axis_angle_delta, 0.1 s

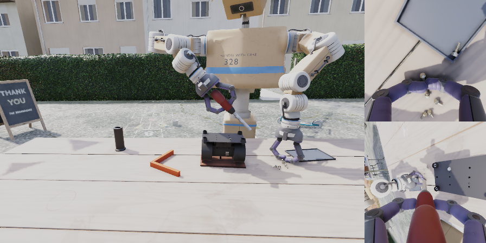R 471 -65 210, -3 70 -71, -7 -71 -70, 23, tips 0 -20 130, 0 19 130. L 440 157 -6, 1 0 -100, 56 83 0, 0, tips 0 7 126, 0 -5 117. Base. Camera 1184 -59 366, -93 -24 -28, -24 97 -2

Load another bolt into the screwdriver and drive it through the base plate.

right position: 0.1 0.0 0.1; rotation: -1.00 0.09 -0.02 0.2; gripper: 0.8; thumb: 0.0 1.3 -0.7; index: 0.0 -2.2 -1.4
left position: 0.0 0.3 -1.0; rotation: 0.70 0.67 0.25 0.5; thumb: 0.0 -0.8 -0.5; index: 0.0 0.9 0.5
base: 0.0 0.0 0.0
